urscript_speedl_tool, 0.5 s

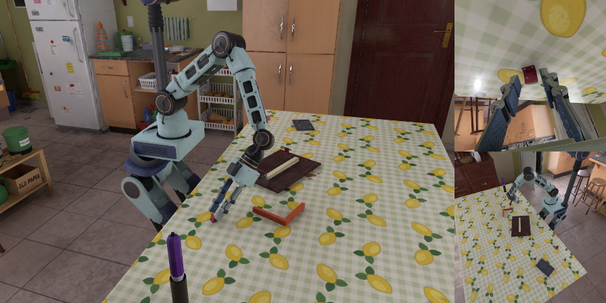R -50 688 978, -56 78 -28, 45 0 -89, 36. Base. Camera 726, -1 43 90, 100 3 0

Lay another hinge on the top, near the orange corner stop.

speedl(in_tool([0.012, 0.000, 0.019, -0.01, 0.00, -0.01]), a=5)
rq_move(189)
set_base([0.000, 0.000, 0.000])
